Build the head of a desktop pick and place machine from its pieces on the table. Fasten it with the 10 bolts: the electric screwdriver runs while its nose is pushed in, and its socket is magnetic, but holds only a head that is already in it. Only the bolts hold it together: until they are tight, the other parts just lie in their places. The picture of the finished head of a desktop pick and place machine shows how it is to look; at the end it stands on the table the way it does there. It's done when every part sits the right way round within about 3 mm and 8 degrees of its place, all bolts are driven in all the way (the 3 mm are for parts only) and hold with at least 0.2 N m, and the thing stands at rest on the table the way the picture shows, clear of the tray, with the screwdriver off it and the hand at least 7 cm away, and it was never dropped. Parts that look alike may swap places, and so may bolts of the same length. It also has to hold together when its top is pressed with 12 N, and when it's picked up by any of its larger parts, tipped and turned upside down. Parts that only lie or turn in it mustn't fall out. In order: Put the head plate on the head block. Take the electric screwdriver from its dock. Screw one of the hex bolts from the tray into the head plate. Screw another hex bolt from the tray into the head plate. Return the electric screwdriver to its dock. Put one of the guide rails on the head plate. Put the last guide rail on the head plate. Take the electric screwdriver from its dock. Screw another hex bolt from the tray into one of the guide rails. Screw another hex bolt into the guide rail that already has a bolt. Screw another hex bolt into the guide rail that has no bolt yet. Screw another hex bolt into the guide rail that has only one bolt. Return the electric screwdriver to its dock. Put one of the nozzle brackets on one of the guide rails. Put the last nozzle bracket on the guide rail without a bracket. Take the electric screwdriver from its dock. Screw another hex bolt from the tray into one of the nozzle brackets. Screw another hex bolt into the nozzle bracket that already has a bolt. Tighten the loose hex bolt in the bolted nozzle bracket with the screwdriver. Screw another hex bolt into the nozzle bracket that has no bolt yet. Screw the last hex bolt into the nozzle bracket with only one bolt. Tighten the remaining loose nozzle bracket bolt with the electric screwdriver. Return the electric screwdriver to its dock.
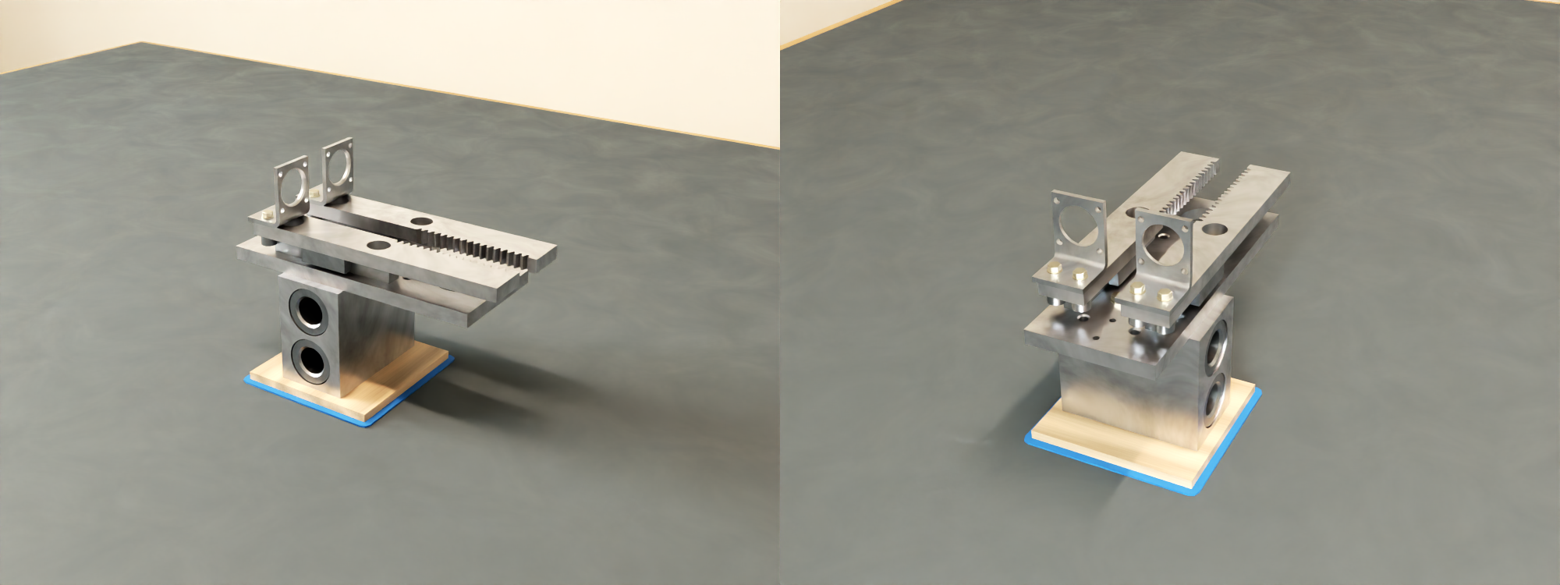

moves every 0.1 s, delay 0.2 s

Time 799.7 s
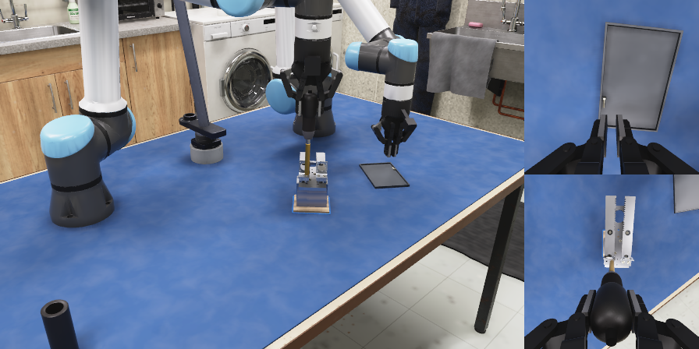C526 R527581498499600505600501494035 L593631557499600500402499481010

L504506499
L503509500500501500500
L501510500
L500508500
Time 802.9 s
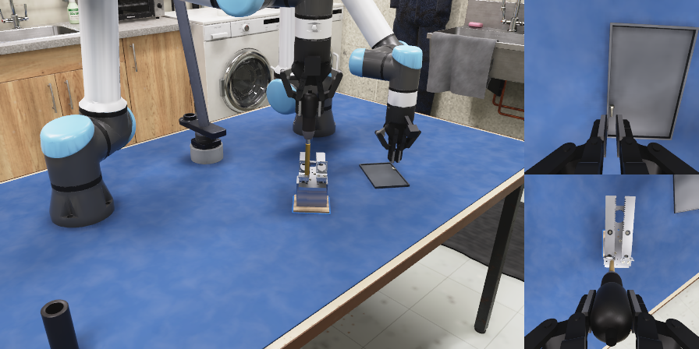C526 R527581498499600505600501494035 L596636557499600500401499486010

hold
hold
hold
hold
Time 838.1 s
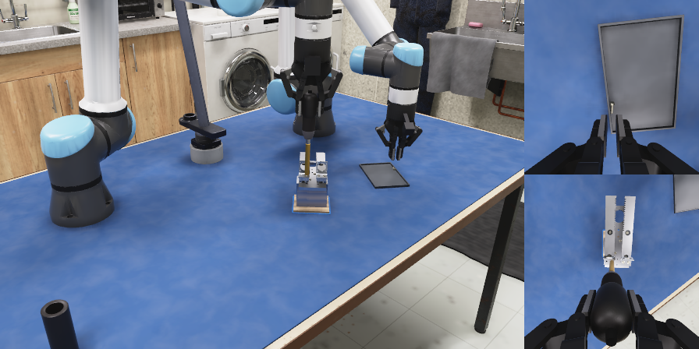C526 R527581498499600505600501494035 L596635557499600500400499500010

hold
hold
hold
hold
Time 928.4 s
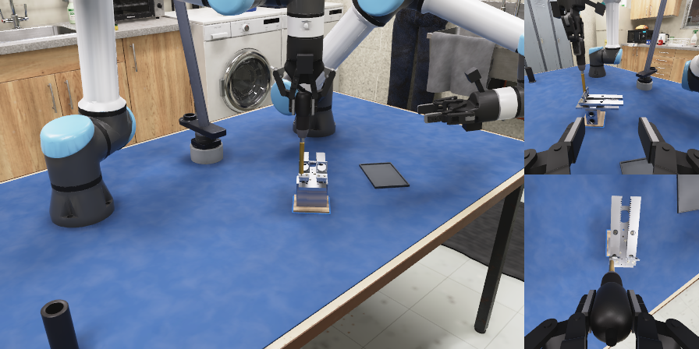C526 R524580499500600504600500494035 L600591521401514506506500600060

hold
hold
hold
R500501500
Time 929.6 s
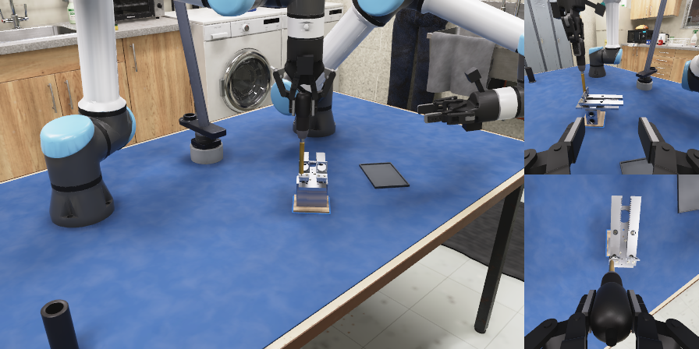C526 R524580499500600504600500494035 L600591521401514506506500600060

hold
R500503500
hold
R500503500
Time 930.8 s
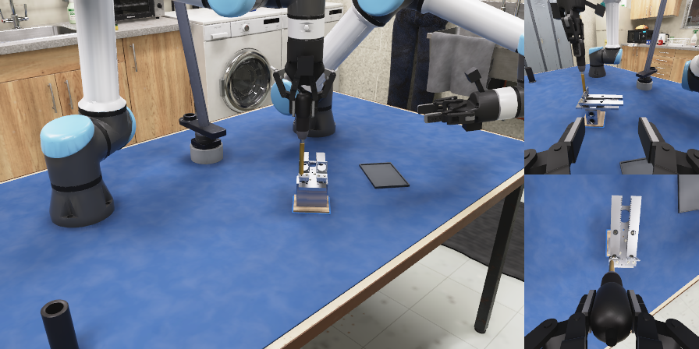C526 R524581499500600504600500494035 L600591521401514506506500600060

hold
hold
hold
hold
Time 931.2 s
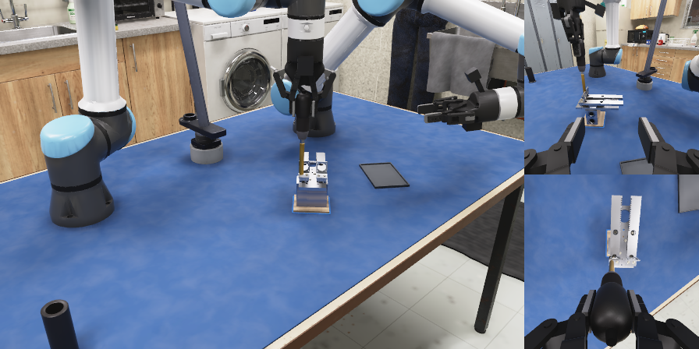C526 R524581499500600504600500494035 L600591521401514506506500600060

hold
R500503500
hold
R500504500
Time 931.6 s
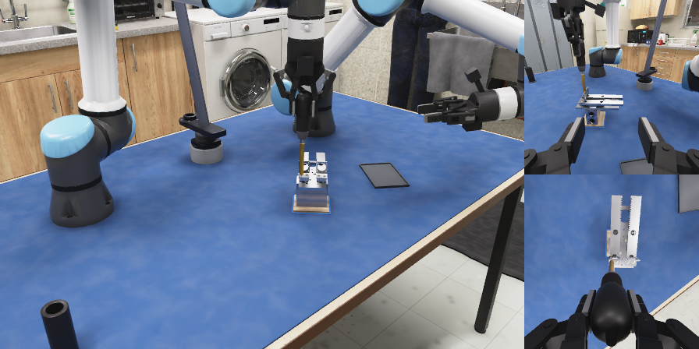C526 R524581499500600504600500494035 L600591521401514506506500600060

hold
R500504500
hold
hold
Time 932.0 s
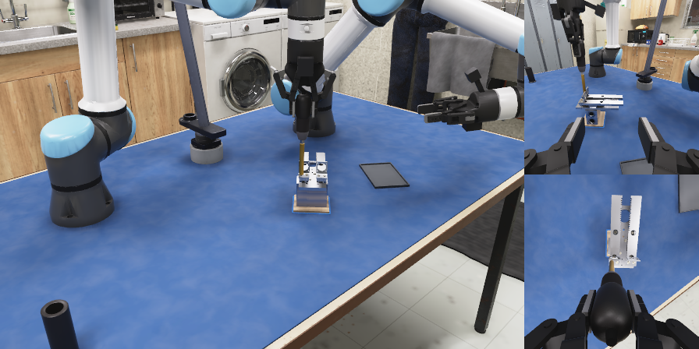C526 R524581499500600504600500494035 L600591521401514506506500600060

hold
hold
hold
R499504500
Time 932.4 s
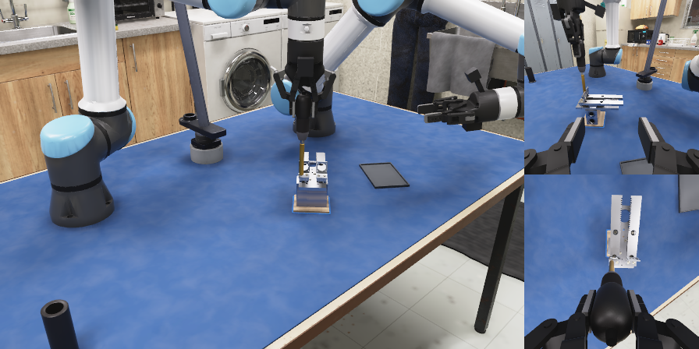C526 R524581499500600504600500494035 L600591521401514506506500600060

hold
hold
R500504500
hold
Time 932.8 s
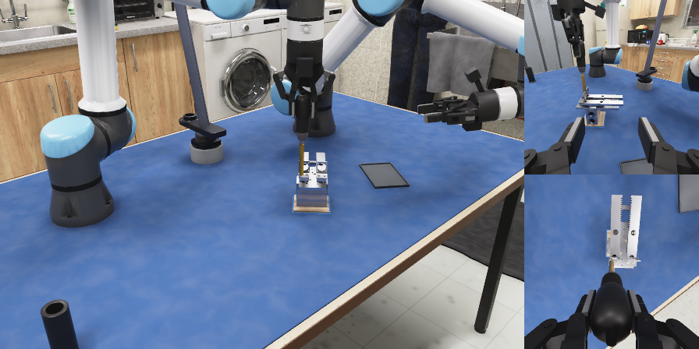C526 R524582499500600504600500494035 L600591521401514506506500600060

hold
R500504500
hold
hold
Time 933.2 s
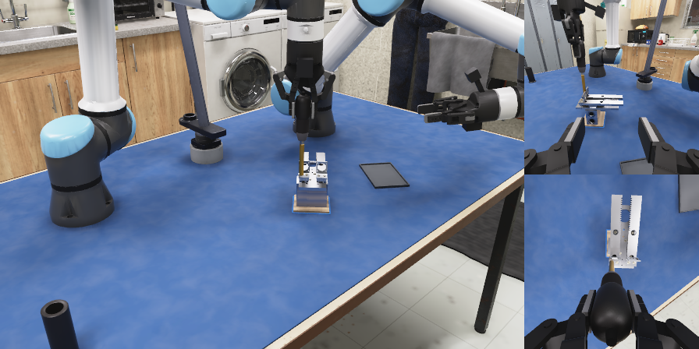C526 R524582499500600504600500494035 L600591521401514506506500600060

R500504501
hold
R500504500
R500504500
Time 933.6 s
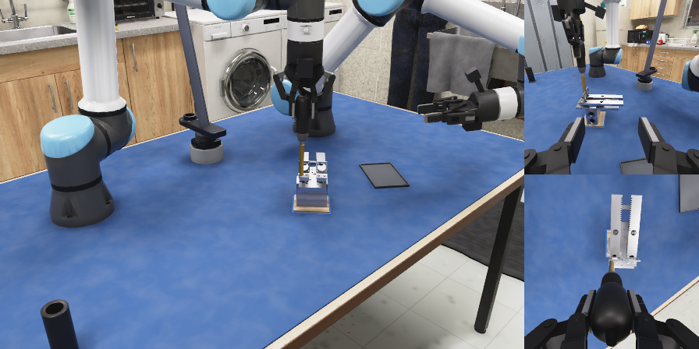C526 R524582499500600504600500494035 L600591521401514506506500600060

hold
hold
R500504500
hold
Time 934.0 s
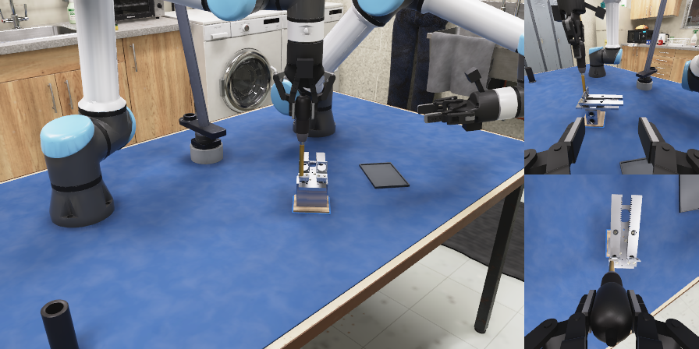C526 R524582499500600504600500494035 L600591521401514506506500600060

hold
hold
R500504500
hold
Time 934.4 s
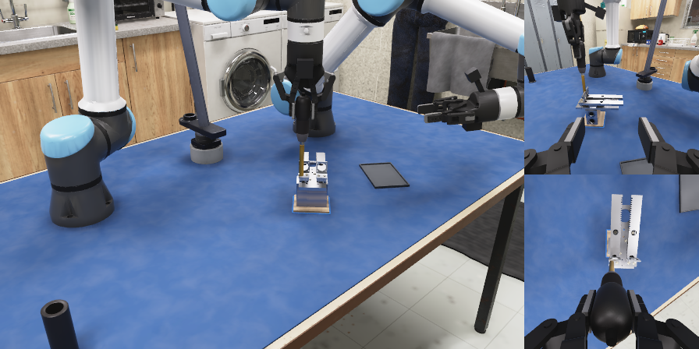C526 R524582499500600504600500494035 L600591521401514506506500600060

hold
hold
hold
hold
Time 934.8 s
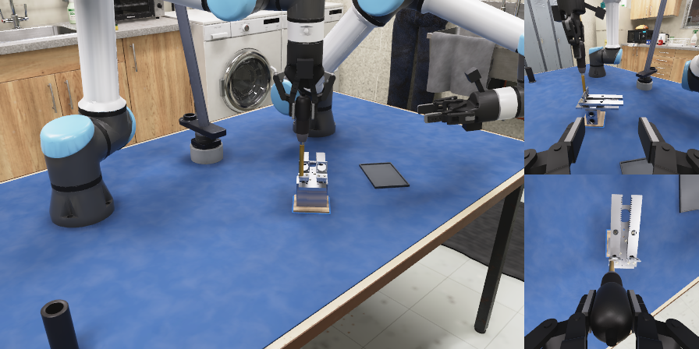C526 R524582499500600504600500494035 L600591521401514506506500600060

hold
hold
hold
hold
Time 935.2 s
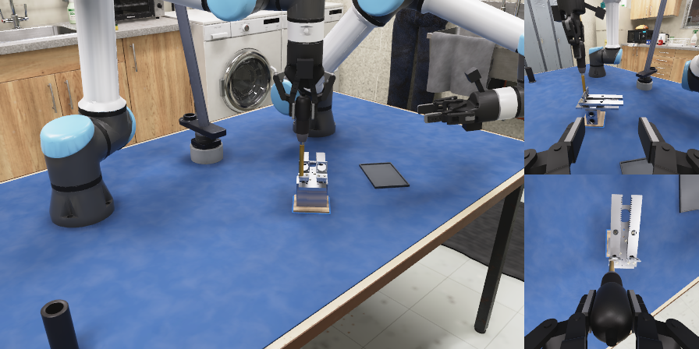C526 R524582499500600504600500494035 L600591521401514506506500600060

hold
hold
hold
hold
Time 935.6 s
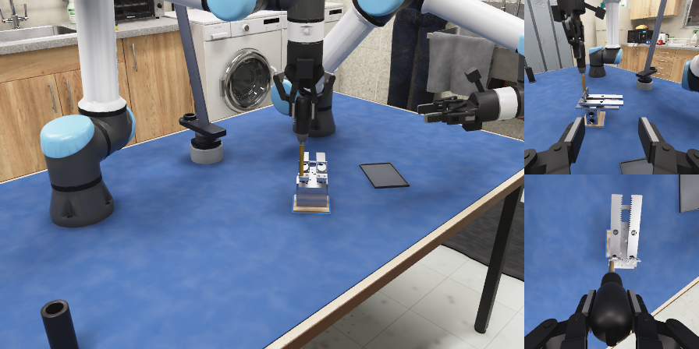C526 R524582499500600504600500494035 L600591521401514506506500600060

hold
hold
hold
hold
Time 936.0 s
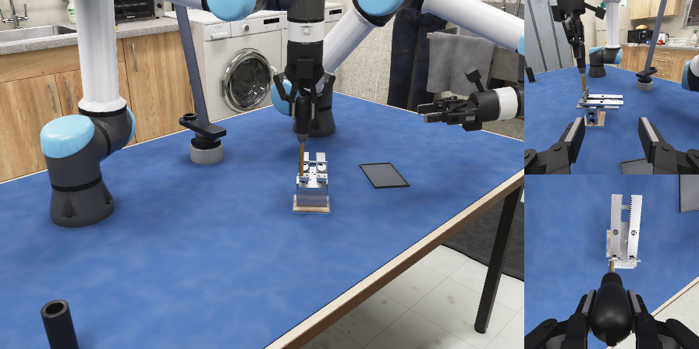C526 R524582499500600504600500494035 L600591521401514506506500600060

hold
hold
hold
hold
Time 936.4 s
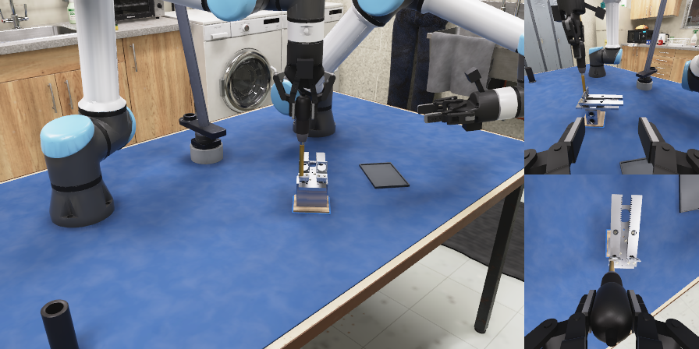C526 R524582499500600504600500494035 L600591521401514506506500600060

hold
R500502500
R500499500
R500496500
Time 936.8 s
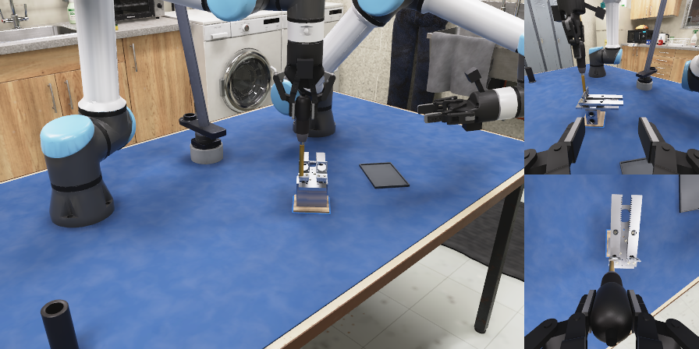C526 R524582499500600504600500494035 L600591521401514506506500600060

R500493500
R501491500
R503489500
R505494500
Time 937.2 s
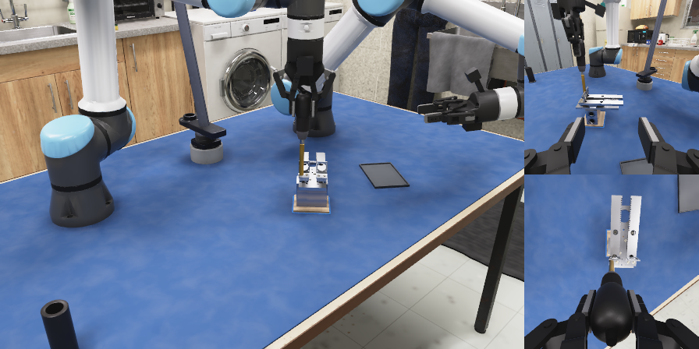C526 R524579499500600504600500494035 L600591521401514506506500600060

R508497499
R507499499500500501500
R505499500
hold
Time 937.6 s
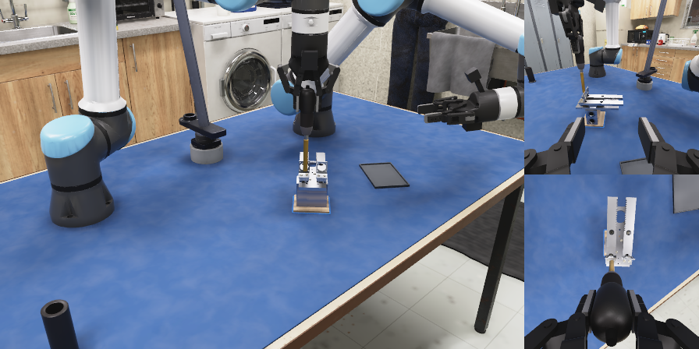C526 R527578498500600504600501494035 L600591521401514506506500600060

hold
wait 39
R500499499
R500499498501500500500
R500500499
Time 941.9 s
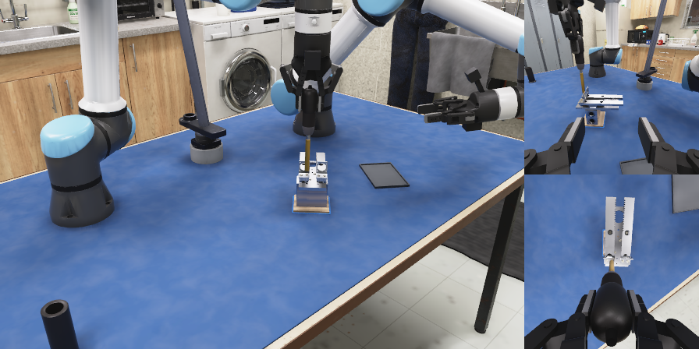C526 R527578498499600504600501494035 L600591521401514506506500600060

R500502500
R500504500
R500505500
R500504500
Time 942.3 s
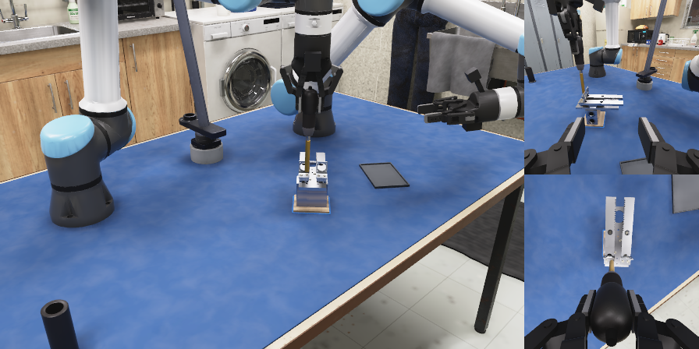C526 R527579498499600505600501494035 L600591521401514506506500600060

R500503500
R500504500
R500505500
hold
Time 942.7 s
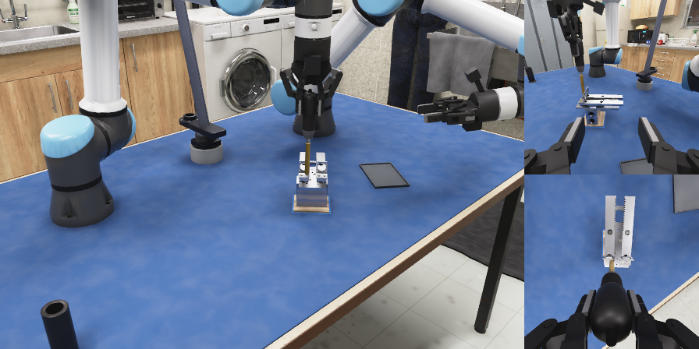C526 R527580498500600505600501494035 L600591521401514506506500600060

R500504500
hold
hold
R500502500
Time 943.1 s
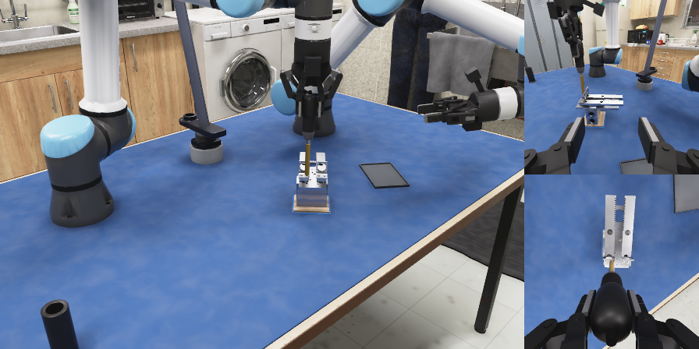C526 R527581498499600505600501494035 L600591521401514506506500600060

hold
hold
hold
R500503500
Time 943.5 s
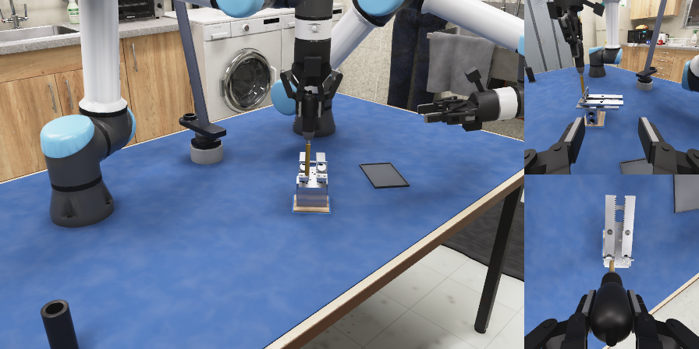C526 R527581498499600505600501494035 L600591521401514506506500600060

hold
R500504500
hold
R500504500
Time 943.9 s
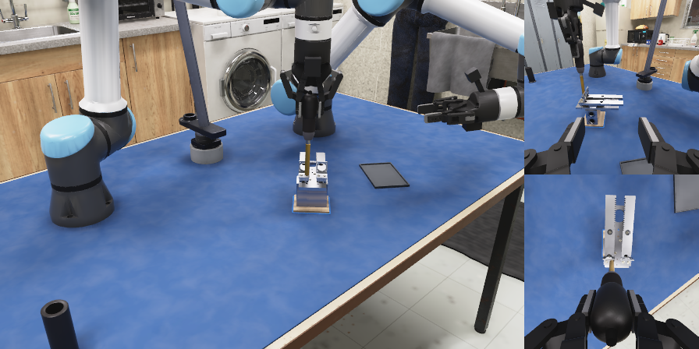C526 R527581498499600505600501494035 L600591521401514506506500600060

hold
hold
hold
hold
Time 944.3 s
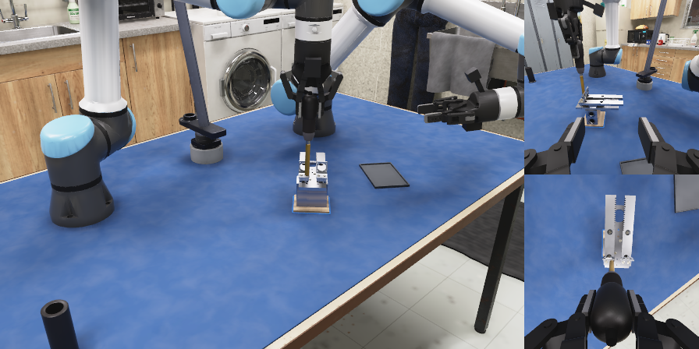C526 R527581498499600505600501494035 L600591521401514506506500600060

hold
R500504500
hold
R500504500
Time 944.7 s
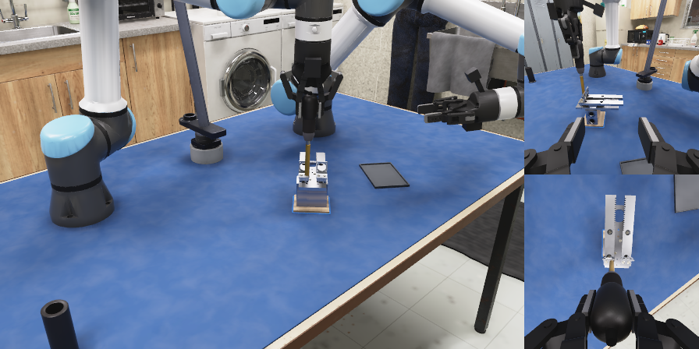C526 R527582498499600505600501494035 L600591521401514506506500600060

hold
hold
R500504500
hold
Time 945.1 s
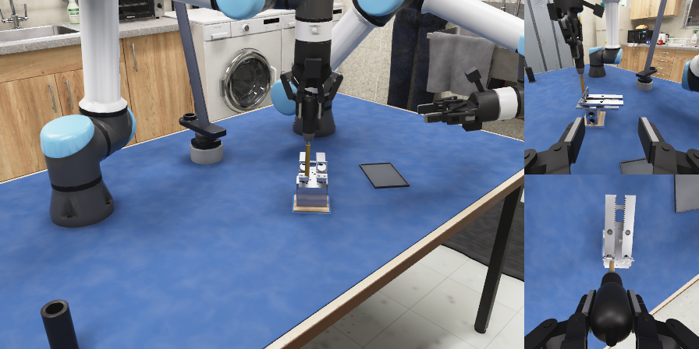C526 R527582498499600505600501494035 L600591521401514506506500600060

R500504500
hold
R500504500
hold
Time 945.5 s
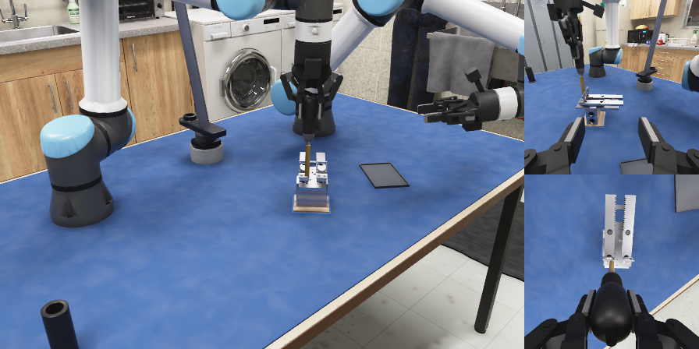C526 R527582498499600505600501494035 L600591521401514506506500600060

hold
R500504500
hold
hold
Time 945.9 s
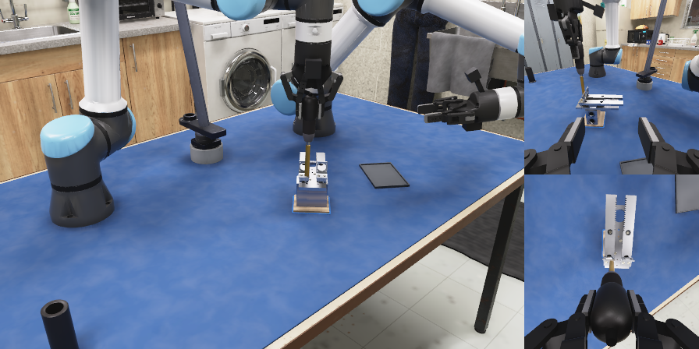C526 R527582498499600505600501494035 L600591521401514506506500600060

hold
hold
R500505500
hold
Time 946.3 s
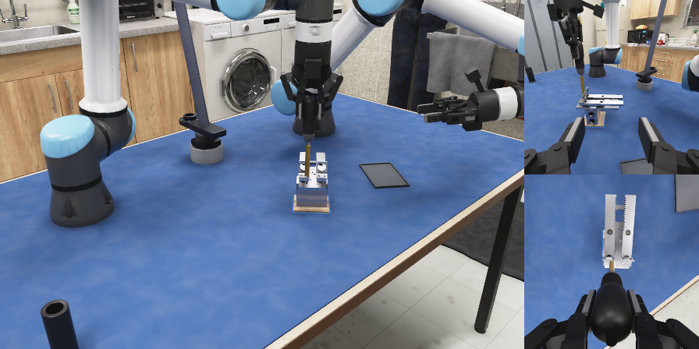C526 R527582498499600505600501494035 L600591521401514506506500600060

hold
hold
hold
hold
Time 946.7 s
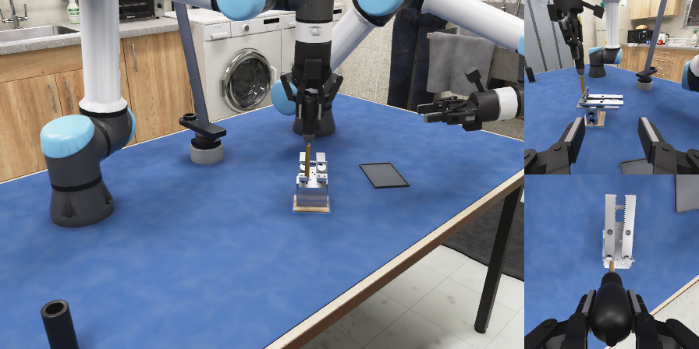C526 R527582498499600505600501494035 L600591521401514506506500600060

hold
hold
hold
hold
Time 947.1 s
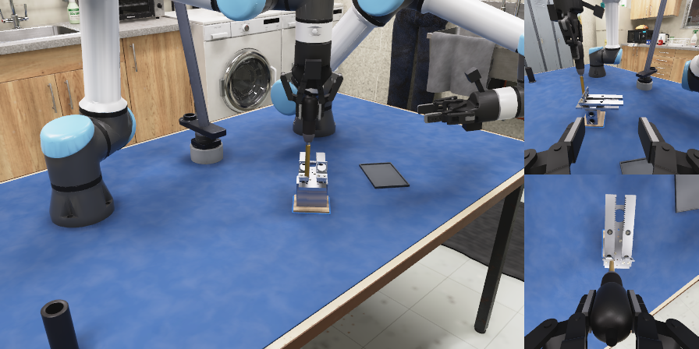C526 R527582498499600505600501494035 L600591521401514506506500600060

hold
hold
hold
hold
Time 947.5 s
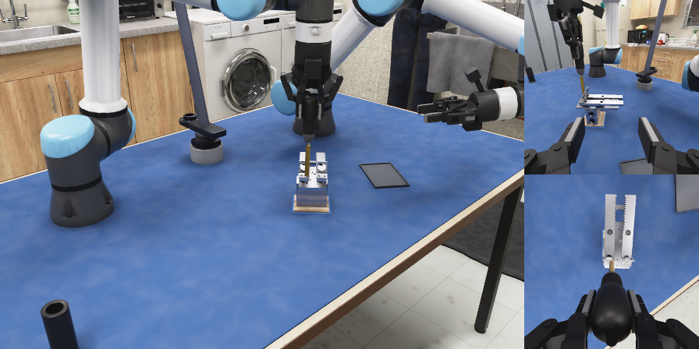C526 R527582498499600505600501494035 L600591521401514506506500600060

hold
hold
hold
hold
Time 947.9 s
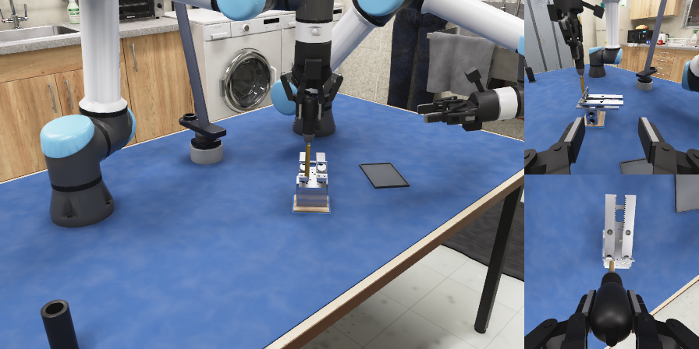C526 R527582498499600505600501494035 L600591521401514506506500600060

hold
hold
hold
hold
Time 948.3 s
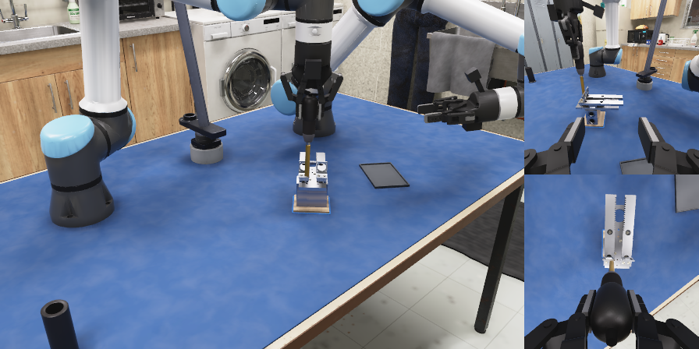C526 R527582498499600505600501494035 L600591521401514506506500600060

hold
hold
hold
hold
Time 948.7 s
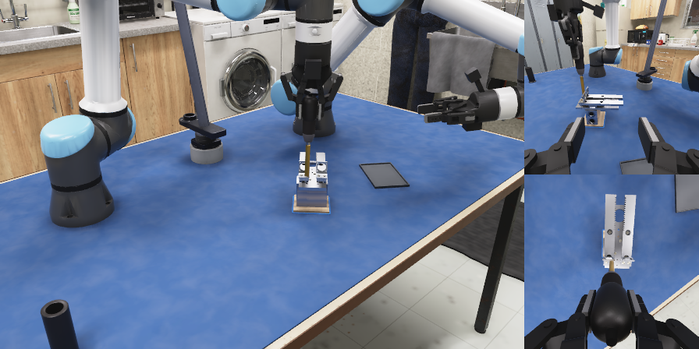C526 R527582498499600505600501494035 L600591521401514506506500600060

hold
hold
hold
hold
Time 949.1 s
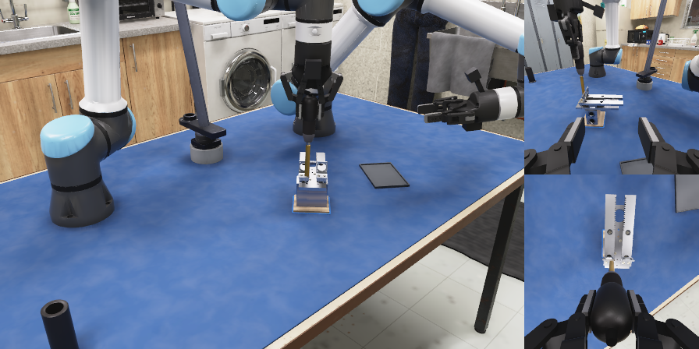C526 R527582498499600505600501494035 L600591521401514506506500600060

hold
hold
hold
hold
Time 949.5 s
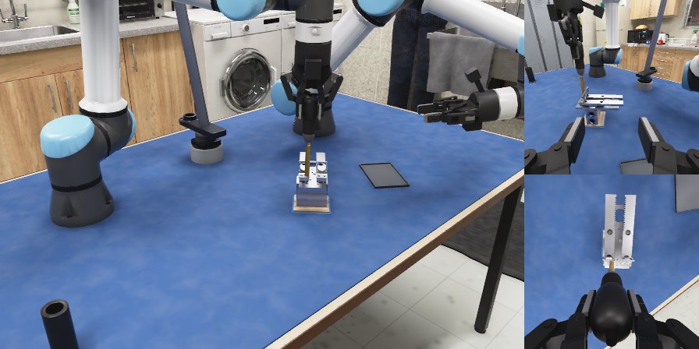C526 R527582498499600505600501494035 L600591521401514506506500600060

hold
hold
hold
hold
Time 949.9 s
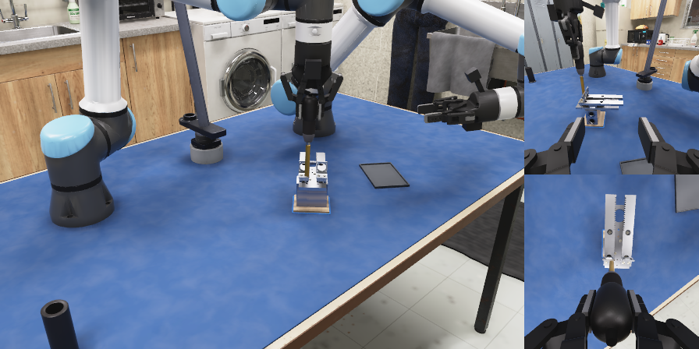C526 R527582498499600505600501494035 L600591521401514506506500600060

hold
hold
hold
hold
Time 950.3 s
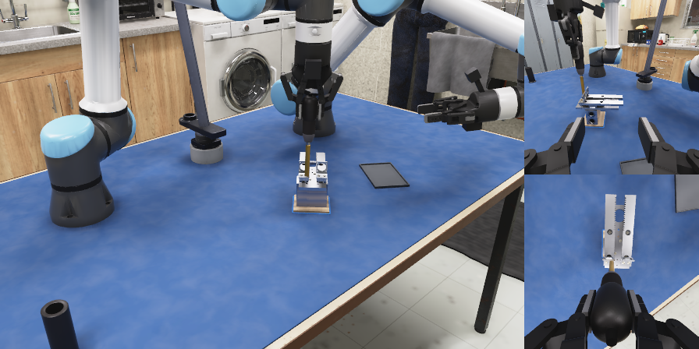C526 R527582498499600505600501494035 L600591521401514506506500600060

hold
hold
hold
hold
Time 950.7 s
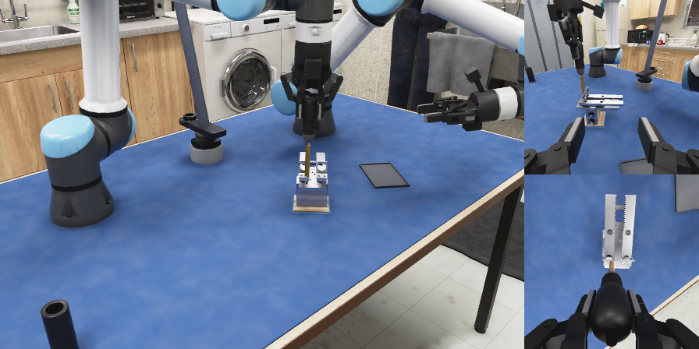C526 R527582498499600505600501494035 L600591521401514506506500600060

hold
hold
hold
hold
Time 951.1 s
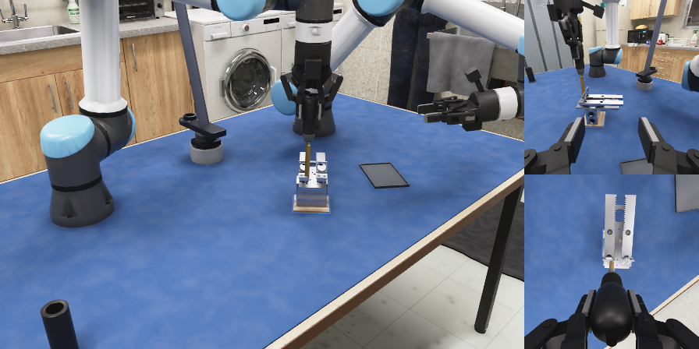C526 R527582498499600505600501494035 L600591521401514506506500600060

hold
hold
hold
hold
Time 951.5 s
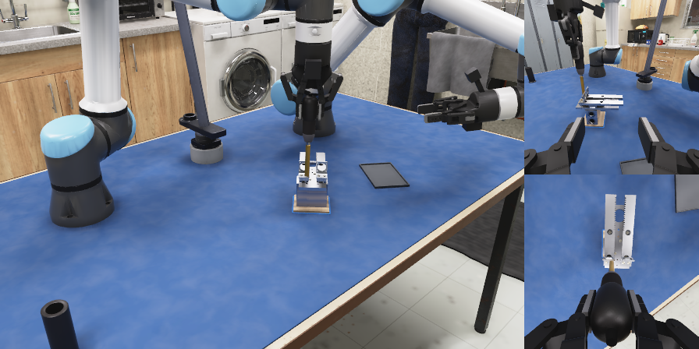C526 R527582498499600505600501494035 L600591521401514506506500600060

hold
hold
hold
R499502500
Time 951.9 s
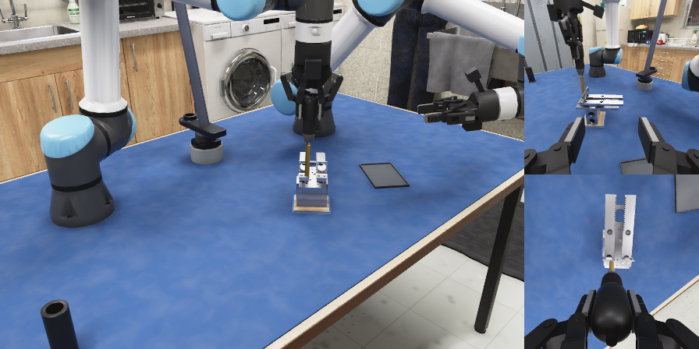C526 R527582498499600505600501494035 L600591521401514506506500600060

R499500500
R500497500
R500493500
R498490501
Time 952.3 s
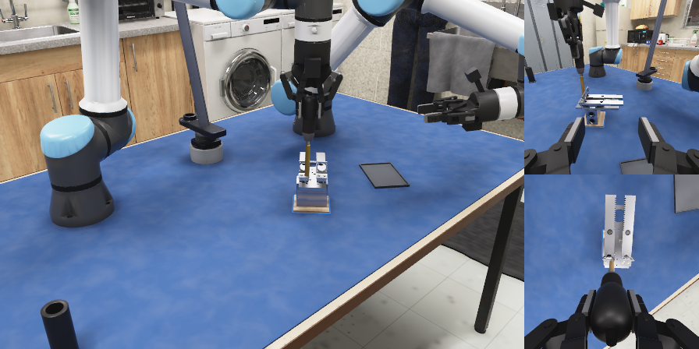C526 R527581498499600505600501494035 L600591521401514506506500600060

R496488501
R494492501
R493497501
R494499501499500500500
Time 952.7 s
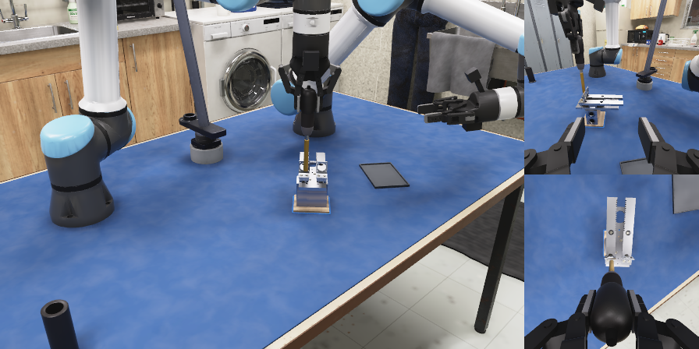C526 R526578498500600505600501494035 L600591521401514506506500600060

hold
hold
hold
hold
